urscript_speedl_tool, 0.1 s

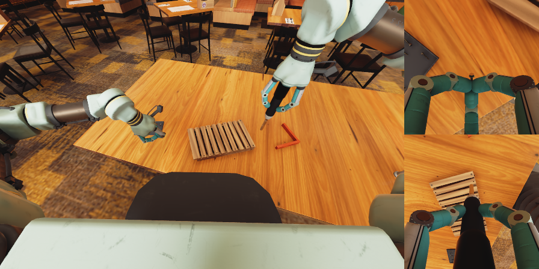R 239 301 340, 0 100 0, -53 0 -85, 23, tips 0 -18 146, 17 10 147, -19 10 147. L -200 502 352, 25 95 17, 92 -17 -35, 0, tips 0 8 132, 7 -4 132, -7 -4 132. Base. Camera 598, 0 81 59, 100 0 0

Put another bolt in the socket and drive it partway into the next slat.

speedl(in_tool([-0.189, 0.096, -0.055, 0.01, 0.00, 0.40]), a=5) # right
rq_move(241) # right
set_thumb([0.000, 0.000, 0.000]) # right
set_index([0.000, 0.000, 0.000]) # right
set_middle([0.000, 0.000, 0.000]) # right
speedl(in_tool([0.103, 0.090, -0.057, -0.84, 0.99, 0.39]), a=5) # left
rq_move(254) # left
set_thumb([0.000, 0.000, 0.000]) # left
set_index([0.000, 0.000, 0.000]) # left
set_middle([0.000, 0.000, 0.000]) # left
set_base([0.000, 0.000, 0.00])
